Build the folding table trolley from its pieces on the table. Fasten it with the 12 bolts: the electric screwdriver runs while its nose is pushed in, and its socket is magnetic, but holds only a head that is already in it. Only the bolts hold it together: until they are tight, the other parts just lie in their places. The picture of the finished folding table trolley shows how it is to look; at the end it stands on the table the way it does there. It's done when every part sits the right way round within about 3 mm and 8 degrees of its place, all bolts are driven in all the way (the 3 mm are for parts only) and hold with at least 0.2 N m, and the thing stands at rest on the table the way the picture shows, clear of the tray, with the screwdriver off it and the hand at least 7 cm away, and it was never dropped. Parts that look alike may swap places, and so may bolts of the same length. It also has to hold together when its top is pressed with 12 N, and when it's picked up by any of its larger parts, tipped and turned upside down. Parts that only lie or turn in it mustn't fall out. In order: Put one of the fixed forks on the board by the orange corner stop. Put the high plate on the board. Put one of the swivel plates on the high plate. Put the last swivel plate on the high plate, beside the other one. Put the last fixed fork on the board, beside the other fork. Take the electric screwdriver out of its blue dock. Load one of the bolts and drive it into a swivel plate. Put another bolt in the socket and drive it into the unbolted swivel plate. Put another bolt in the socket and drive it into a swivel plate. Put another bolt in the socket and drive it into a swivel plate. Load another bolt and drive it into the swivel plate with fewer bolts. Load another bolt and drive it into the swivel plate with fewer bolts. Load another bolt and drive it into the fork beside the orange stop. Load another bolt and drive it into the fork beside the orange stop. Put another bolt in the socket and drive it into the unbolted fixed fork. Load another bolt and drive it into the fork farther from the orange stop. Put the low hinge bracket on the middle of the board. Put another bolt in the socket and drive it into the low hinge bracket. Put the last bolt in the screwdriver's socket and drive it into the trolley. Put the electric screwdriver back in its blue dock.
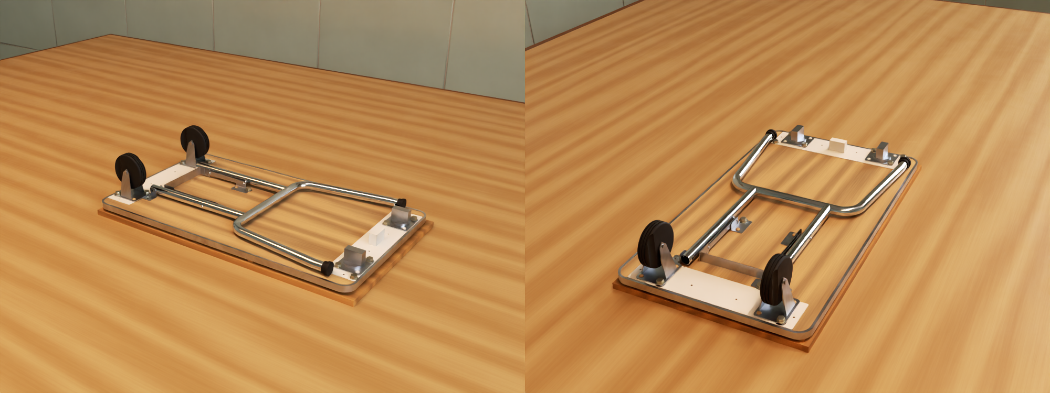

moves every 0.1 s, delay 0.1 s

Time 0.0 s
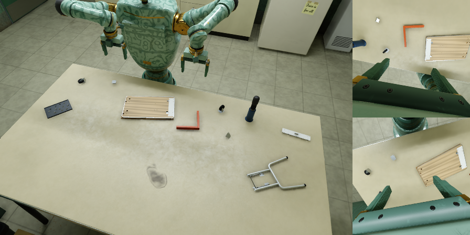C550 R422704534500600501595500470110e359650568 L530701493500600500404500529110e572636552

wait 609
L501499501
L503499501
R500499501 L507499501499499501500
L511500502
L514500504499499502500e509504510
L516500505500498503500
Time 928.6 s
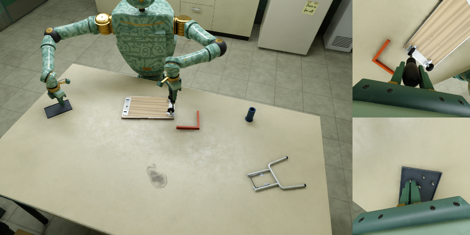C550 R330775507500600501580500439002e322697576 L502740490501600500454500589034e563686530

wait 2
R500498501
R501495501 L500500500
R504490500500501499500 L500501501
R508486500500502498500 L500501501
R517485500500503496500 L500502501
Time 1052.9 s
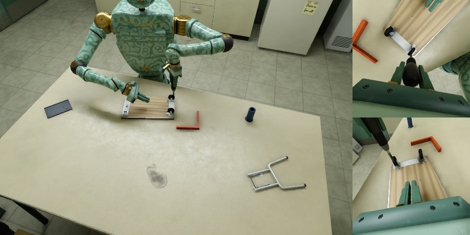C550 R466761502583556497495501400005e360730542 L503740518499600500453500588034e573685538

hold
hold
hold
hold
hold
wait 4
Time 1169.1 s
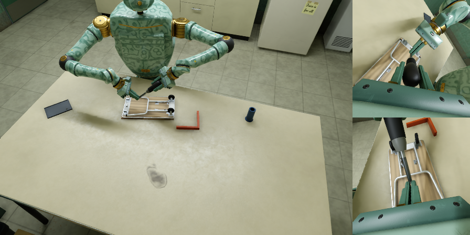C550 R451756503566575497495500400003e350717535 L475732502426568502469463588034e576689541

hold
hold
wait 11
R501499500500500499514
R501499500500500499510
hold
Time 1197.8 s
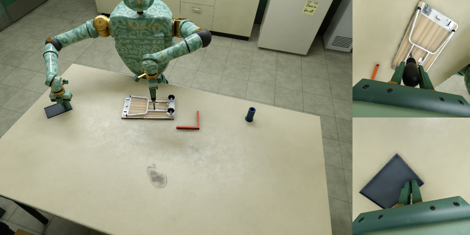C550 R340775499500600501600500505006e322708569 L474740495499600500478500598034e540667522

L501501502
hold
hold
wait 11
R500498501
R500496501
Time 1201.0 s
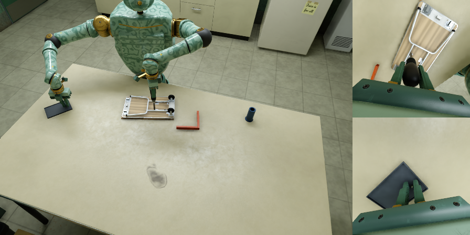C550 R337775504500600500600500505013e320705574 L474740495499600499478501598034e541667522

R500490494500500500508
R501490491500500500497
R501491491500500500497
R501494493
R501497496
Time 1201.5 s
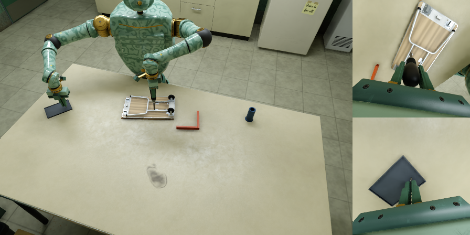C550 R337770500501600501600499505006e321705571 L474740495499600499478501598034e541667522

hold
hold
hold
hold
hold
hold
hold
hold
hold
hold
hold
R500499500
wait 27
R500500500500502500500
R500502500500505500500
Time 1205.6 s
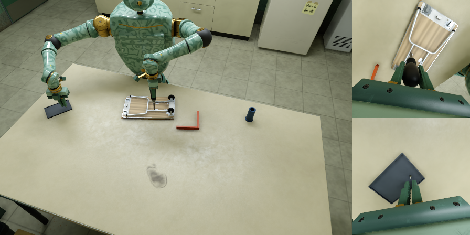C550 R338769499500600500600500504007e322705570 L474740495499600499478501598034e541667522

R500503501500509500500
R500504501500512500500e501507501
R500505500500513500500e504522502
R500505500500513500500e507533503
R499506501500512500500e508531503
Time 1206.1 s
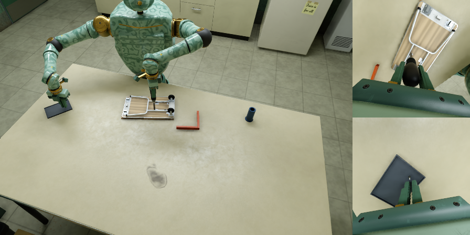C550 R337771499501600501599499485007e322710571 L474740495499600499478501598034e541667522

R498506501500510500500e507524503
R499506501500506500500
R500506500
R501504500500501501500e503506500
R501503501
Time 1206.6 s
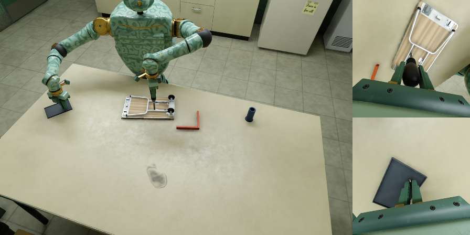C550 R337775499501600500596499473007e325720572 L474740495499600499478501598034e541667522

hold
R500500500
R500500500500500500497
hold
hold
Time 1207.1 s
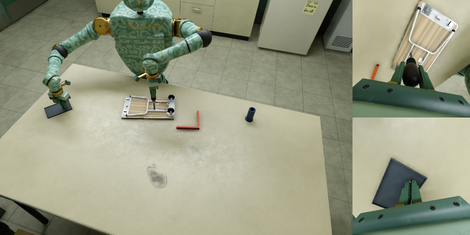C550 R337775499500600501596500472002e326722572 L474740495499600499478501598034e541667522

hold
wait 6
L501500501
L501499501
hold
L500497500
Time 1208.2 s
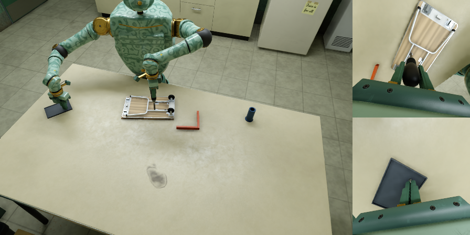C550 R337775499500600501596500472002e326722572 L474740495499600500478500598034e541667522

hold
L499499501
hold
L500499499
L501499499
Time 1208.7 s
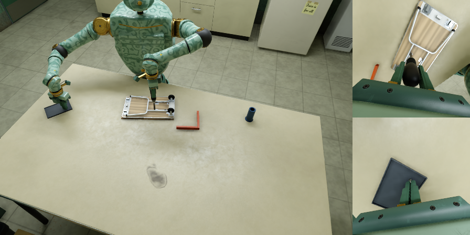C550 R337775499500600501596500473002e326722572 L474740495499600500478500598034e540667522

L502499501
L501499502
L500499502
L499499502
L498498501
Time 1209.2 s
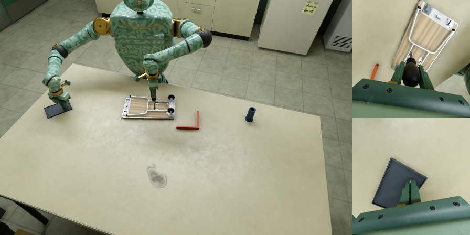C550 R337775499500600501596500472002e326722572 L475740495499600500478500598034e541667522

L499498499
hold
L501500500
L501501501
hold
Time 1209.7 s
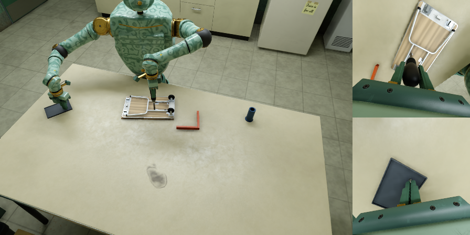C550 R337775499500600501596500473002e326722572 L474740495499600500478500598034e540667522

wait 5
L500499501
L501497501
L501495502
L501494502
L500496501
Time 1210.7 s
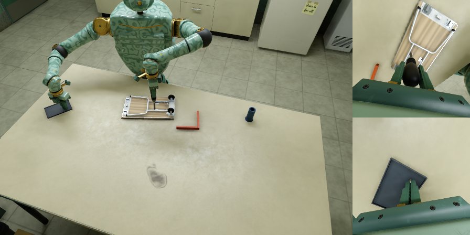C550 R337775499500600501596500473002e326722572 L474739495499600500478500598034e541667522

hold
hold
hold
hold
hold
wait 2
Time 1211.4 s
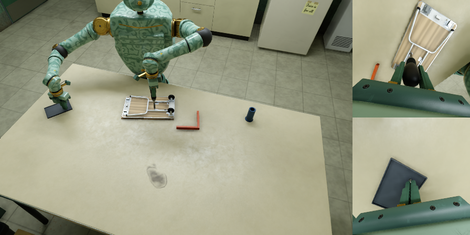C550 R337775499500600501596500472002e326722572 L474738495499600500478500598034e541666522

hold
hold
hold
hold
hold
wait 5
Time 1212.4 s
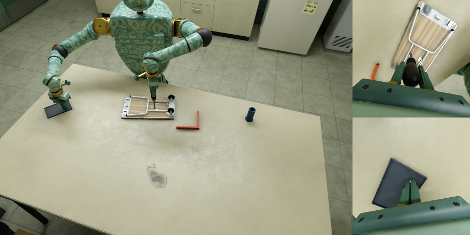C550 R337775499500600501596500473002e326722572 L474738495499600500478500598034e541666522

hold
hold
hold
hold
hold
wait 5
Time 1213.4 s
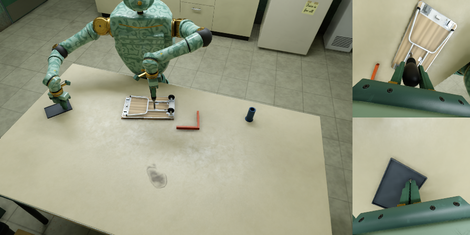C550 R337775499500600501596500473002e326722572 L474738495499600500478500598034e541666522

hold
hold
hold
hold
hold
hold
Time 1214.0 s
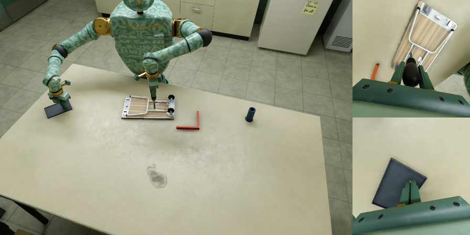C550 R337775499500600501596500473002e326722572 L474738495499600500478500598034e541666522

hold
hold
hold
hold
hold
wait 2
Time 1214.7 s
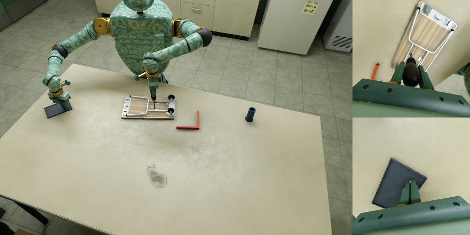C550 R337775499500600501596500473002e326722572 L474738495499600500478500598034e541666522

hold
hold
hold
hold
hold
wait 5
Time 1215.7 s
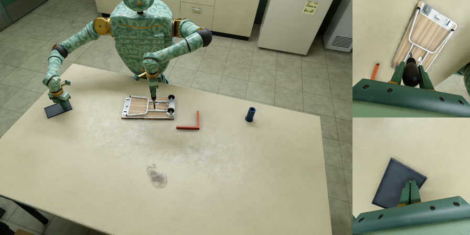C550 R337775499500600501596500473002e326722572 L474738495499600500478500598034e541666522

hold
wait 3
L500500500
L499501500
L499502501
L500502502
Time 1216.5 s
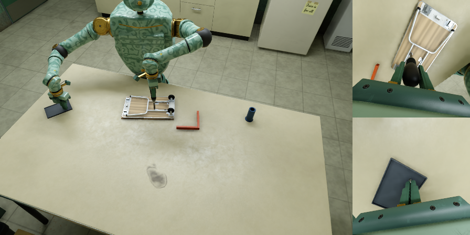C550 R337775499500600501596500473002e326722572 L474739495499600500478500598034e541667522

L501501502
L501500500
hold
L500499499
L501499500
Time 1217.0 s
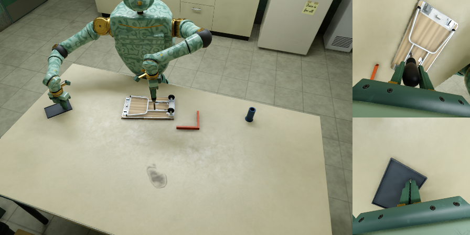C550 R337775499500600501596500473002e326722572 L474740495499600500478500598034e541667522

L502499501
L501499502
L499498502
L498498501
L498498500
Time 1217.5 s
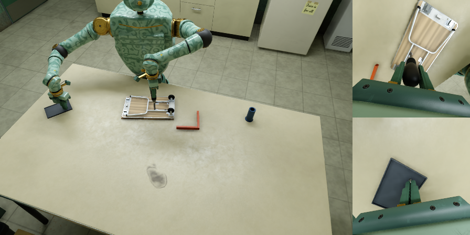C550 R337775499500600501596500473002e326722572 L474740495499600500478500598034e541667522

L499499499
L501499499
L501499500
L500499501
L500499501
